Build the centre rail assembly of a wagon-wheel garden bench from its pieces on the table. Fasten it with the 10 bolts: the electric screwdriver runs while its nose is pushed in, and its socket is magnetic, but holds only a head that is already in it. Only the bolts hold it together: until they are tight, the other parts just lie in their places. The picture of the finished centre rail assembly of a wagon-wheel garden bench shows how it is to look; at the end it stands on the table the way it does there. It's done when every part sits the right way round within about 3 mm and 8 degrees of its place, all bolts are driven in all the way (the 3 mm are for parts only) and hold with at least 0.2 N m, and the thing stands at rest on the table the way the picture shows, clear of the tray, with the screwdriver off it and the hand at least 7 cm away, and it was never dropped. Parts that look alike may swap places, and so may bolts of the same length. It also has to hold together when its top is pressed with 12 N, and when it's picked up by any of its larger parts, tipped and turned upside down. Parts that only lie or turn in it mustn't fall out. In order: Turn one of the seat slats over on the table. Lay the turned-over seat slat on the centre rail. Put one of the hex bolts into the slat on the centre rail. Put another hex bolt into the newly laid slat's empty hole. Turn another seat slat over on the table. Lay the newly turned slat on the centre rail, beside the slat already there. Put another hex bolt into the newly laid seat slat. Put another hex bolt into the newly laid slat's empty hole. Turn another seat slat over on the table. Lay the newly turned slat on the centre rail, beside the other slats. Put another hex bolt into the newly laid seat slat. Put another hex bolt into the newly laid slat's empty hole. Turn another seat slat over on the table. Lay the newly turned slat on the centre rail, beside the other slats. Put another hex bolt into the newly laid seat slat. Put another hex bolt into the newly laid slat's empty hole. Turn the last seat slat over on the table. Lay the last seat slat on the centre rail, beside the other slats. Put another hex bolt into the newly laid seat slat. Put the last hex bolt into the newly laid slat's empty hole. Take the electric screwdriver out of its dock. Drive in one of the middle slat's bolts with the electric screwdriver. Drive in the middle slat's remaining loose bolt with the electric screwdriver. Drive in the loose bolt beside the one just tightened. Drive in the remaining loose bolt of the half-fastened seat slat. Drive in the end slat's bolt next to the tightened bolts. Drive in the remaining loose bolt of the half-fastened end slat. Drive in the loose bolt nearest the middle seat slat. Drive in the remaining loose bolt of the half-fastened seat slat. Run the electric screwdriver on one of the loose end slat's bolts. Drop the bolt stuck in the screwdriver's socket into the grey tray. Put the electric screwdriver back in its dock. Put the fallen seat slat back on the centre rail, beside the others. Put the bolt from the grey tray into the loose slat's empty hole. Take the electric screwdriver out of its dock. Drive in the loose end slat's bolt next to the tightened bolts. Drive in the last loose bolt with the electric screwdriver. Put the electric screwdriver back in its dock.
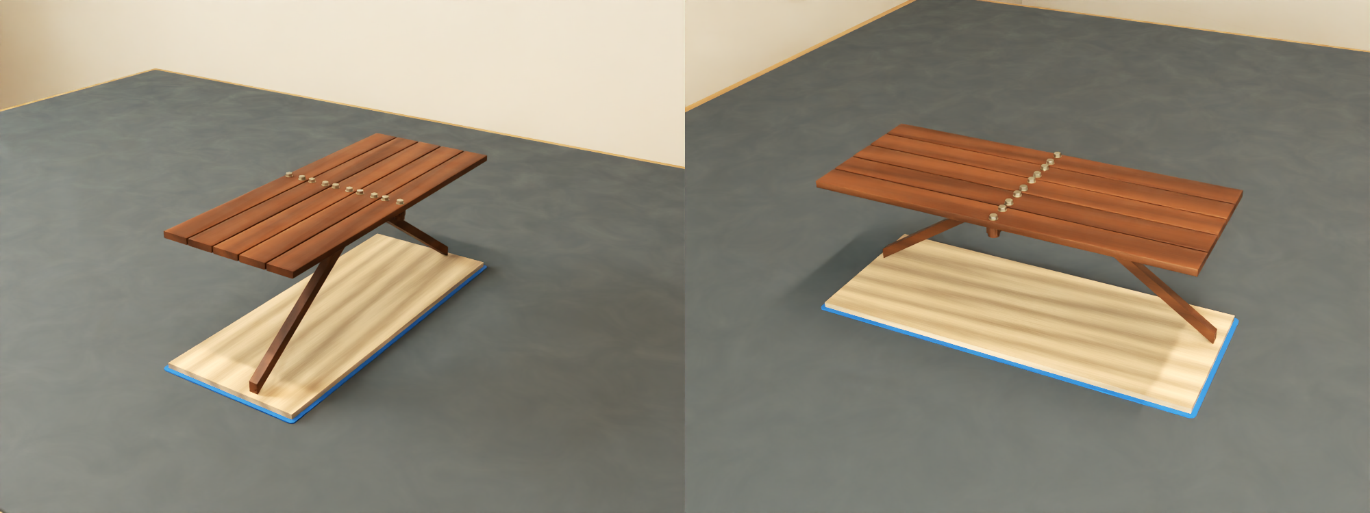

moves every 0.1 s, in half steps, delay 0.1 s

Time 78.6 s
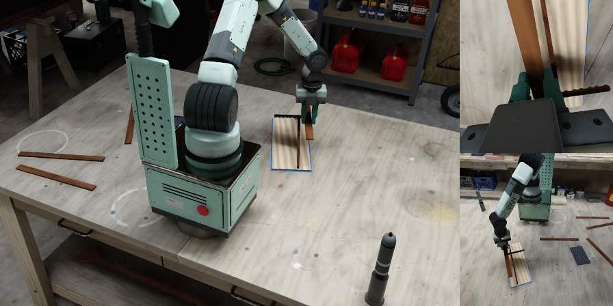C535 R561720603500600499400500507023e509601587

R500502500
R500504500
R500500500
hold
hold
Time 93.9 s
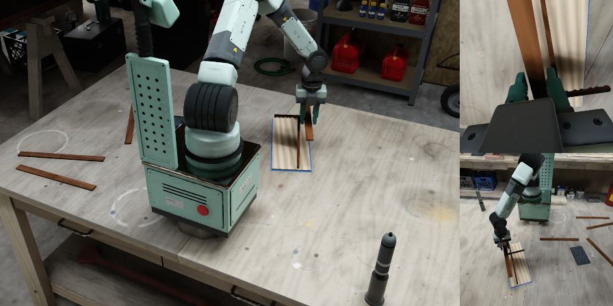C535 R561720603500600499400500507031e509601588

R500494500
R498484500
R488470502500492500500
R475460507500484500500
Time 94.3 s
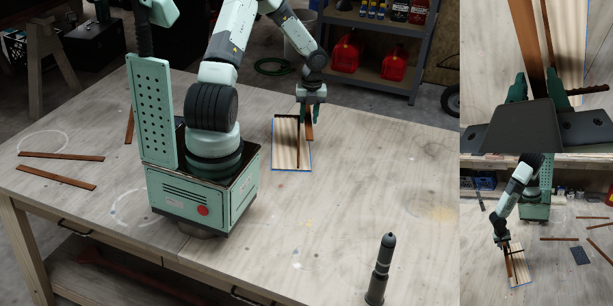C535 R561718603500600499400500507031e508600587

R446462515500468500500
R421472522498452502500
R405482527498442502500
R404490529498438500500
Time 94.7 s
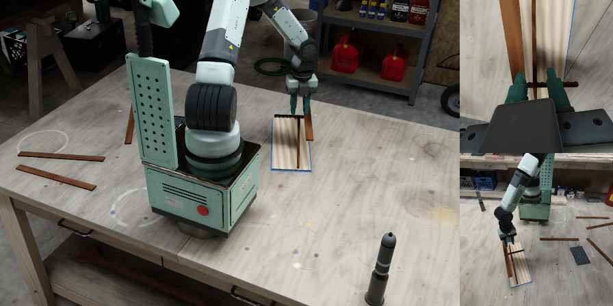C535 R551711606499600499401499485031e500593583

R400496532498436500500
R402498532498438500500
R400502530498438502500
R398504530498436502540
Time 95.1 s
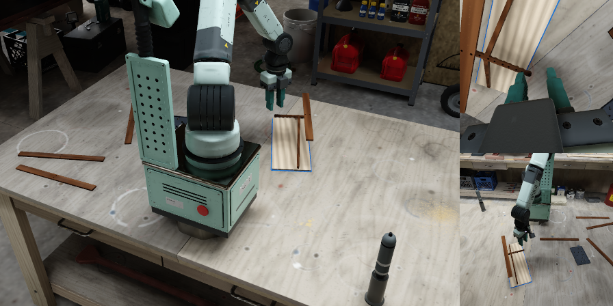C535 R531710612500600497417499444031e490588580

R398508528498438502540
R390510530498436502540
R392516530498436502540
R396518529498436500540
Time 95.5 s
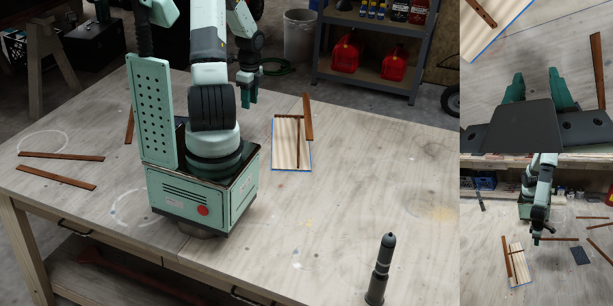C535 R509711618500600496451497413045e481587579

R396520529498438502535
R394518529500438502500
R397520526500438502500
R397518525500438502500
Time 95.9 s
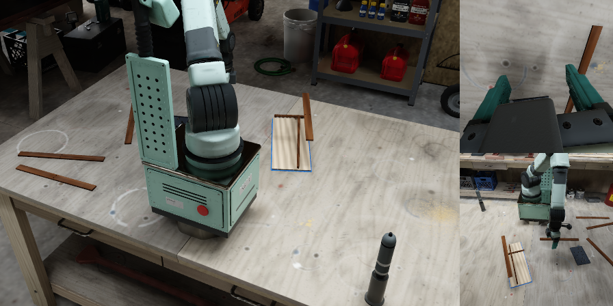C535 R484716625502600496500496400094e470591581

R395522527500436502500
R398524530502436502500
R398526530502436502500
R403526527502440502500
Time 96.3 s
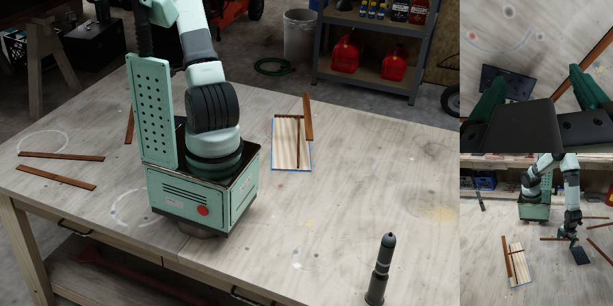C535 R463720631503600497545496411094e461597584

R404530529501438504500
R410530530501440504500
R422526526503448504500
R434518519503460504500
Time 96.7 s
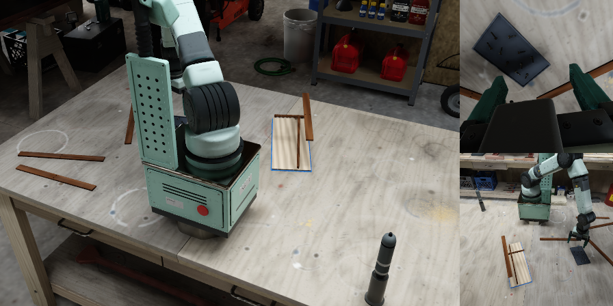C535 R443726636502600498579498438094e455605588

R454512515502472502500
R471508510500482502500
R487504505
R496502503500498500500
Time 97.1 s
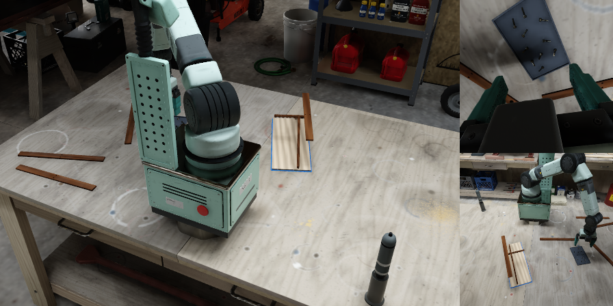C535 R435729639501600500588499453094e453608589

hold
hold
hold
hold
hold
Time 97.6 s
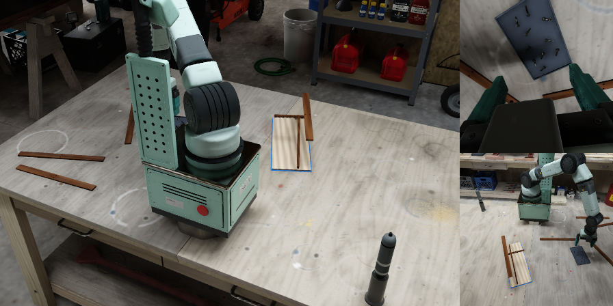C535 R435729639501600500589499454094e453608589

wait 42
R502500500500502500500
R502502500500506500500
R504504501500514500500
R506506501500524500500
R510508500500536500500
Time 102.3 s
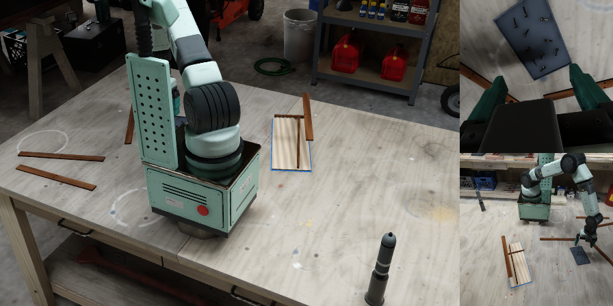C535 R435729639500600500587499450094e453608589

R512512498500546500500
R514514497500554500500
R516516497500558502500
R516518499500560502500
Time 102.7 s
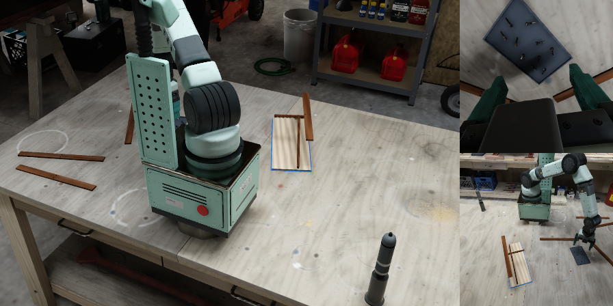C535 R438732639500600499563499422094e450610589

R518518498498562500500
R516516497498562500460
R516516499500560500460
R516518499500562500460
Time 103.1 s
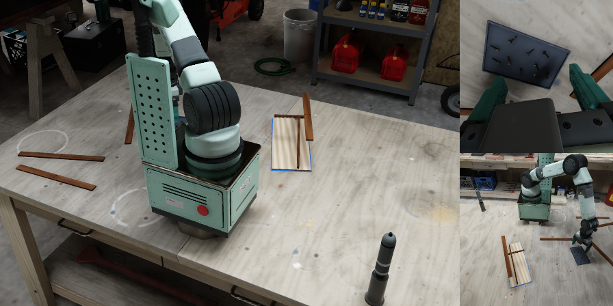C535 R441735639499600499529499404093e449612590

R516518499500560502460
R516518497500562502460
R518518497500562500460
R516518497500560500500
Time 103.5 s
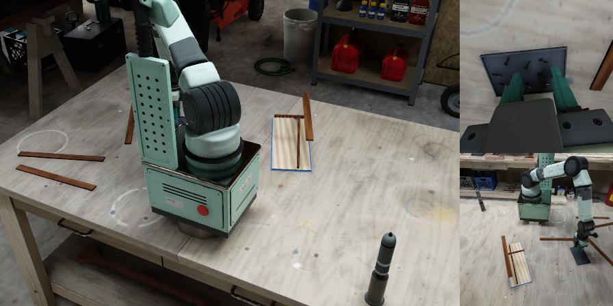C535 R445739638498600500484499401036e447614590

R516518499502558500500
R512516500502550500500
R511512502500542500500
R506510501500532502500
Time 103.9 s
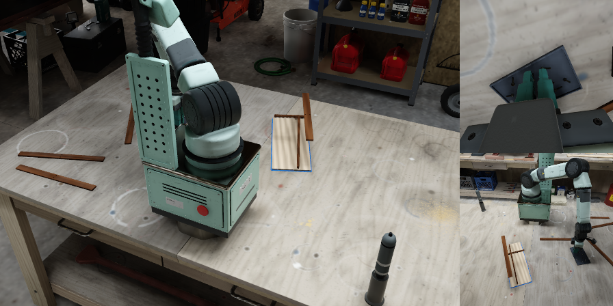C535 R448742638498600501446500416010e445617590

R504506501500520500500
R504504499500512500500
hold
hold
